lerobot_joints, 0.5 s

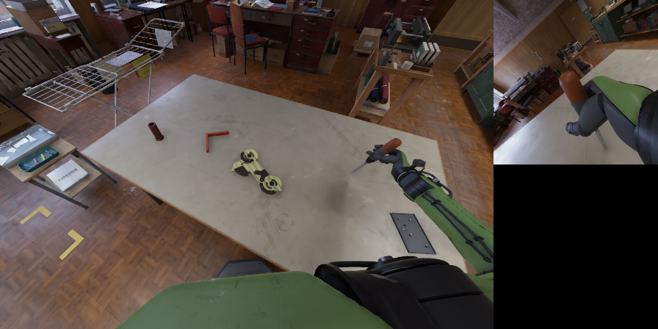R joints -14 65 76 2 150, 524 -573 913, 83 44 -34, 43 -90 -9, 36, tips 15 21 124, 24 72 126, 6 72 125, -10 41 60. Torso joints 687. Base. Head -5 54. Camera 123 -7 1433, 59 -5 -81, -9 -100 0
{"j1.pos": -14.3, "j2.pos": 64.6, "j3.pos": 75.8, "j4.pos": 2.0, "j5.pos": 149.8, "grip.pos": 37, "thumb_x.pos": 14.9, "thumb_y.pos": 21.3, "thumb_z.pos": 124.2, "index_x.pos": 24.1, "index_y.pos": 72.1, "index_z.pos": 125.6, "middle_x.pos": 6.1, "middle_y.pos": 72.0, "middle_z.pos": 125.3, "ring_x.pos": -9.9, "ring_y.pos": 41.1, "ring_z.pos": 59.7, "t1.pos": 687.4, "forward.pos": 0.0, "left.pos": 0.0, "turn_left.pos": 0.0, "pan.pos": -4.9, "tilt.pos": 53.9}

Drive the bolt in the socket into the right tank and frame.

{"j1.pos": -14.8, "j2.pos": 65.1, "j3.pos": 81.0, "j4.pos": -8.9, "j5.pos": 149.5, "grip.pos": 37, "thumb_x.pos": 15.0, "thumb_y.pos": 20.5, "thumb_z.pos": 124.2, "index_x.pos": 24.0, "index_y.pos": 71.4, "index_z.pos": 125.6, "middle_x.pos": 6.0, "middle_y.pos": 71.8, "middle_z.pos": 125.2, "ring_x.pos": -9.9, "ring_y.pos": 41.0, "ring_z.pos": 60.7, "t1.pos": 687.4, "forward.pos": 0.0, "left.pos": 0.0, "turn_left.pos": 0.0, "pan.pos": -5.0, "tilt.pos": 53.9}
